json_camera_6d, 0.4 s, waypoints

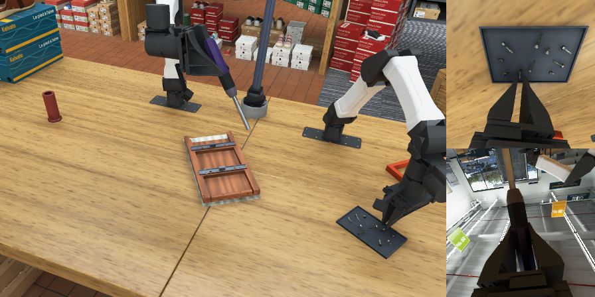R -4 -180 868, 89 21 -41, 46 -47 75, 28. L 414 190 951, -4 81 59, -45 -54 71, 11. Camera 725, 3 -81 -59
{"right": {"position": [-0.004, -0.180, 0.868], "rotation": [0.039, 0.856, 0.516, 0.462, -0.473, 0.750], "gripper": 0.028}, "left": {"position": [0.414, 0.190, 0.951], "rotation": [-0.892, 0.238, -0.384, -0.451, -0.536, 0.714], "gripper": 0.011}}

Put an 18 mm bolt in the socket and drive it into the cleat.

{"right": {"position": [0.062, -0.193, 0.902], "rotation": [0.049, 0.864, 0.501, 0.250, -0.496, 0.831], "gripper": 0.018}, "left": {"position": [0.414, 0.190, 0.951], "rotation": [-0.892, 0.238, -0.384, -0.451, -0.535, 0.715], "gripper": 0.011}}
